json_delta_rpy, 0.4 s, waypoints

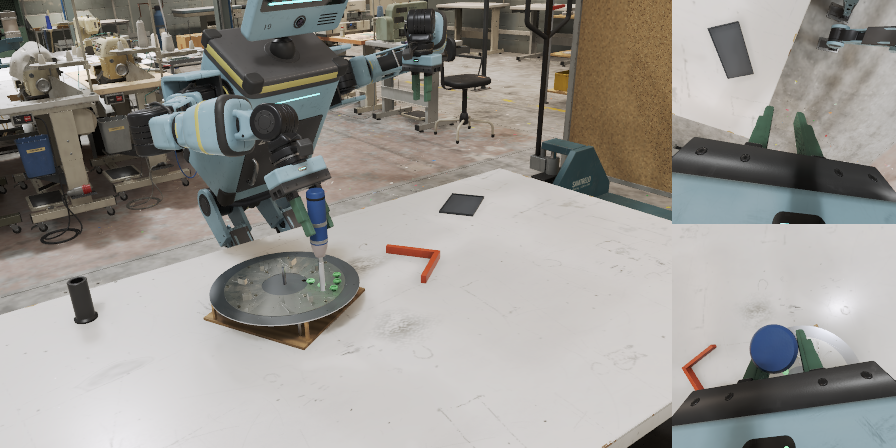R 702 -386 212, 50 0 -87, 0 -100 0, 34. L 346 331 287, 1 0 -100, -100 0 -1, 30. Base. Camera 1489 -1026 645, -69 60 -39, 67 74 -6

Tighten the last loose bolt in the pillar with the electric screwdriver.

{"right": {"position": {"x": 3.5, "y": 1.1, "z": -17.0}, "rotation": {"roll": 0.0, "pitch": 0.1, "yaw": 0.0}, "grip": 0.00}, "left": {"position": {"x": -0.6, "y": 0.1, "z": -1.5}, "rotation": {"roll": 0.0, "pitch": 0.1, "yaw": 0.0}}, "base": {"forward": -0.2, "left": 0.0, "turn_left": 0.0}}
